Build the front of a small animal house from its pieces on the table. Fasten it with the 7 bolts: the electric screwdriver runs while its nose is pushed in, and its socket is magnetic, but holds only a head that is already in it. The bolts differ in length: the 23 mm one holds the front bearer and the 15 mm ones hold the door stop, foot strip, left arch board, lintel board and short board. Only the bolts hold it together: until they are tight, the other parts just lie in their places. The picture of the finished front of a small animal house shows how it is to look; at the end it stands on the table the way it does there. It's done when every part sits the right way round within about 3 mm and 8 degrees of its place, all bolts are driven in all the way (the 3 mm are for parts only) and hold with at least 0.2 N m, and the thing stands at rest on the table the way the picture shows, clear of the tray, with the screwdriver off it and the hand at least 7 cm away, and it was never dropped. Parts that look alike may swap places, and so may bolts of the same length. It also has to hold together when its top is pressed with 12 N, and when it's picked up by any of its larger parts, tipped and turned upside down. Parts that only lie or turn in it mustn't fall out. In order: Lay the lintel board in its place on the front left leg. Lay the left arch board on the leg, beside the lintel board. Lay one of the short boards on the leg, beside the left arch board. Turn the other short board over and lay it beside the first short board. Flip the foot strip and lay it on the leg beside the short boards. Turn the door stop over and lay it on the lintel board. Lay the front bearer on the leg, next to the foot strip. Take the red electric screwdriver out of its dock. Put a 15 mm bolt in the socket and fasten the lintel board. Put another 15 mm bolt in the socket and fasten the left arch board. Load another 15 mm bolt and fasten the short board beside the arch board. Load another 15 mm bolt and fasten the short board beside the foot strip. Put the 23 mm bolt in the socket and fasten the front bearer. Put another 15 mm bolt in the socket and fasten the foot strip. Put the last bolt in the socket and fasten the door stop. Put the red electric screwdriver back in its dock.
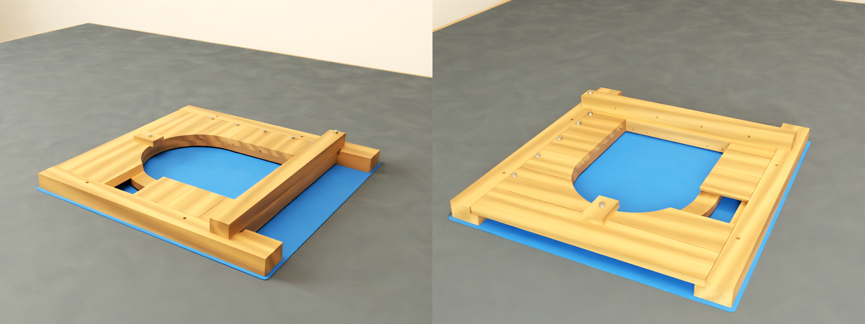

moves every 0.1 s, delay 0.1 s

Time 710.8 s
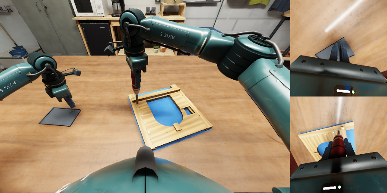C544 R493570338499600499466500594034e561528307 L416598332500600500562500421008e379555268 E500544

R500507500
hold
hold
hold
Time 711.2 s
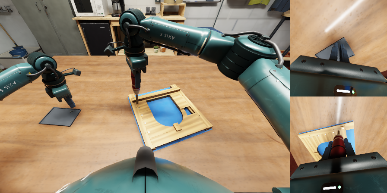C544 R493570338499600499466500594034e561528307 L416598332500600500562500421008e379555268 E500544

hold
R500507500
hold
hold
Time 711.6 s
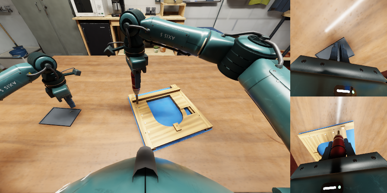C544 R493570338499600499466500594034e561528307 L416598332500600500562500421008e379555268 E500544

hold
R500507500
hold
hold
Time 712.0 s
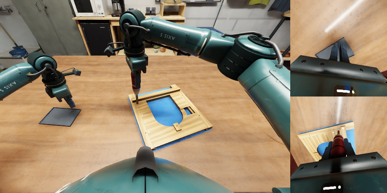C544 R493570338499600499466500594034e561528307 L416598332500600500562500421008e379555268 E500544

R500507501
hold
R500507500
hold
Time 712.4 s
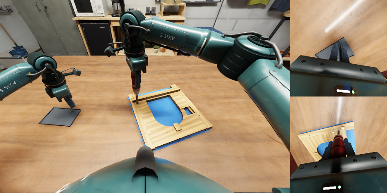C544 R493570338499600499466500594034e561528307 L416598332500600500562500421008e379555268 E500544

hold
hold
R500507500
hold
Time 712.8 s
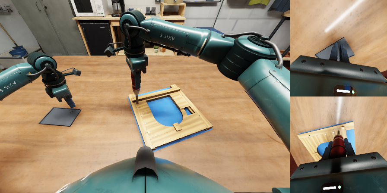C544 R493570338499600499466500594034e561528307 L416598332500600500562500421008e379555268 E500544

hold
R500507501
hold
R500507500
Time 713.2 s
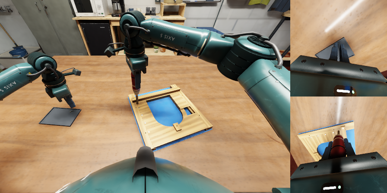C544 R493571338498600499466500594034e561528307 L416598332500600500562500421008e379555268 E500544

hold
R500507500
hold
hold
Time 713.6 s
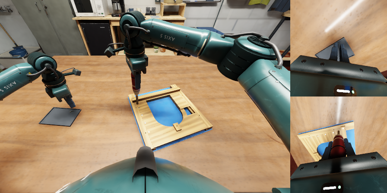C544 R493571338499600499466500594034e562528307 L416598332500600500562500421008e379555268 E500544

hold
hold
R500508500
hold
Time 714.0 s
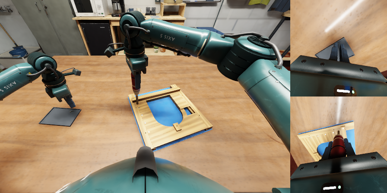C544 R493571338499600499466500594034e562528307 L416598332500600500562500421008e379555268 E500544

hold
hold
hold
hold
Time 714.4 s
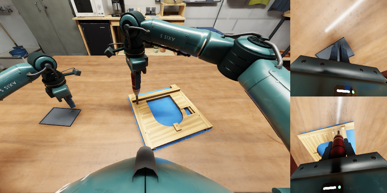C544 R493571338499600499466500594034e562528307 L416598332500600500562500421008e379555268 E500544

hold
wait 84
R500507501 L498502499
R500506501 L496504498
R500504500 L494506495500499500500
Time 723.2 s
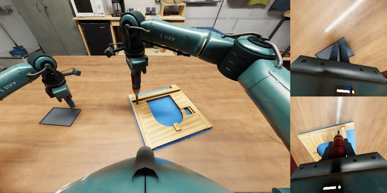C544 R493571338498600499466500594034e561528307 L416598332500600500562500421008e378555267 E500544

R500502500 L491508493500498500504
R500497500 L489510492
R500492500 L490511492500499500500
R501486499500500501500 L493510494
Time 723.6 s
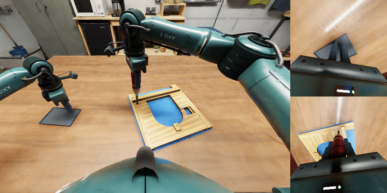C544 R493569338499600499466500594034e561528307 L412601329500600500563500422012e376554263 E500544

R503477497500500503500 L496508496
R507477495500501506500 L498507498
R510480492500503510500 L500506500
R513483489500504514500 L501504500
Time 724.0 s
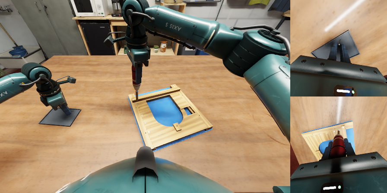C544 R495562336494600499467499594034e565525306 L410605327500600500564500423012e375554260 E500544

R515485486499504516500 L500502500
R517486485498503517500
R517486486498503517500 L500502500500500500488
R515488487499504516500
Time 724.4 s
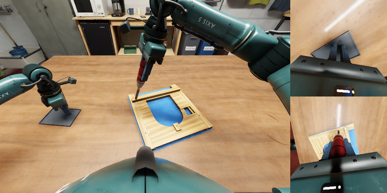C544 R501555331471596499473493596034e582528304 L410606327500600500564500423012e375554260 E500544

R513489488499503514500
R510491492499502510500 L499501500
R506494495499501507500
R502497498 L500500498
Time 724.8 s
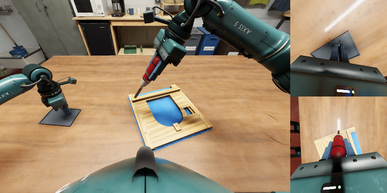C544 R507551326452588500480489597034e596534298 L410606327500600500564500423006e375554260 E500544

L502500495
L503500493
L504500493
L503500494
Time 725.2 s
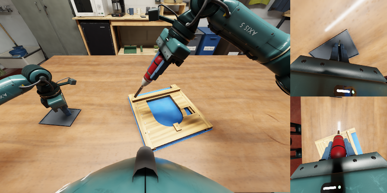C544 R508550325449586500480489597034e598535298 L411606325500600500564500423006e375554259 E500544

L501501497500500500514
L500501499500500500506
hold
hold
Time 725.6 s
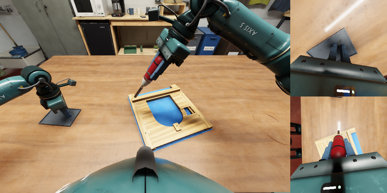C544 R508550325449586500480489597034e598535298 L411606324500600500564500423014e374554258 E500544

L500501500
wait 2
L500499500
L500495500
L503490503
L506487505
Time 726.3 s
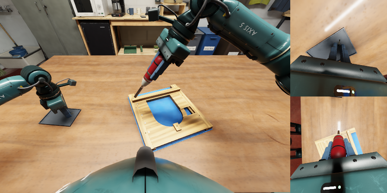C544 R508550325449586500480489597034e598535298 L411605323500600500564500423012e374554258 E500544

L510487508
L513488511500500500497
L511492510500500500506
L507495507
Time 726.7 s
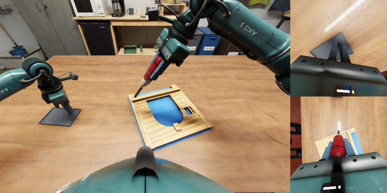C544 R508550325449586500480489597034e598535298 L415599327500600500564500423010e376554263 E500544

L504497503
hold
hold
hold
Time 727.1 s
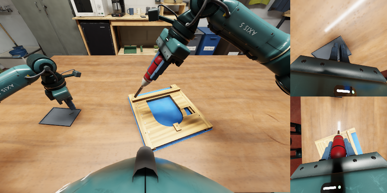C544 R508550325449586500480489597034e598535298 L418598329500600500564500423008e378555266 E500544

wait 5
Re493517504 Le507522502
hold
hold
hold
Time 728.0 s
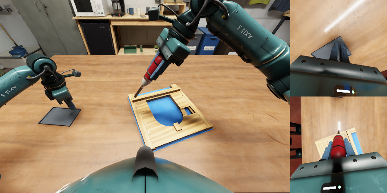C544 R508550325449586500480489597034e596539299 L418598329500600500564500423008e380560266 E500544

hold
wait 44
L499502499500499500500
L498504498
L496508497500498500500
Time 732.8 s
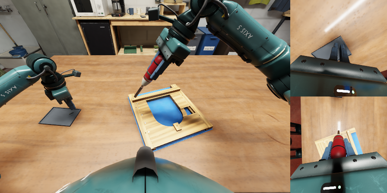C544 R508550325449586500480489597034e596539299 L417598329500600500564500423008e379560266 E500544

L494512496500497500500
L495513496500497500500
L496511497
L498509499
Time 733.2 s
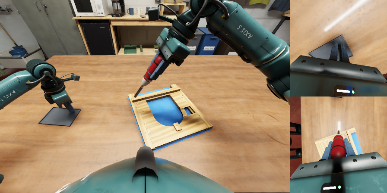C544 R508550325449586500480489597034e596539299 L415602327500600500567500426008e378560263 E500544

L500506500
L501504500
L500503500500500500503
L500501500500500500503
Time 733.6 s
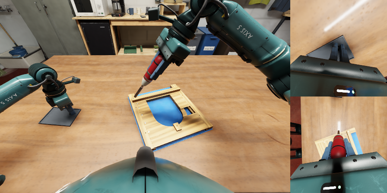C544 R508550325449586500480489597034e596538299 L415605327500600500567500426008e378561262 E500544

L500501500500500500503
L500501499500500500496
hold
hold
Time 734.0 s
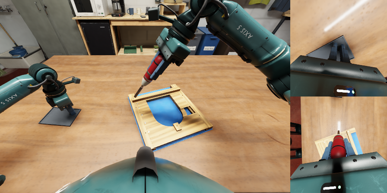C544 R508550325449586500480489597034e596539299 L415605327500600500567500426009e378561262 E500544

R500499500
hold
hold
L498501500
L497501499
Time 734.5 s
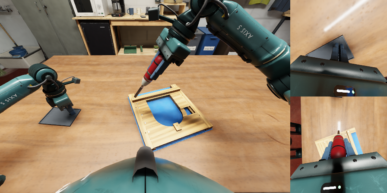C544 R508550325449586500480489597034e596539299 L415605327500600500567500426004e378561262 E500544

L497501498
L498501498500500500495
hold
hold
